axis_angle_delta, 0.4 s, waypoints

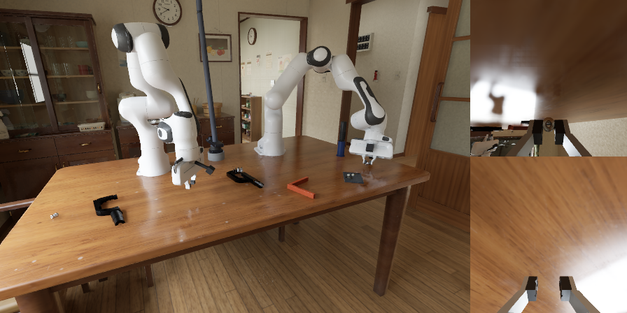R 433 -256 819, -1 2 -100, 75 -66 -2, 26. L 506 656 788, 28 -49 -83, 87 50 0, 13. Camera 1354 -440 1218, -88 37 -30, 39 92 -3

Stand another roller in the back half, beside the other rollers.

right position: 2.4 -9.7 0.0; rotation: -0.02 0.00 -1.00 14.3
left position: 0.0 0.0 -1.0; rotation: -0.38 -0.74 0.55 0.4; gripper: 0.0
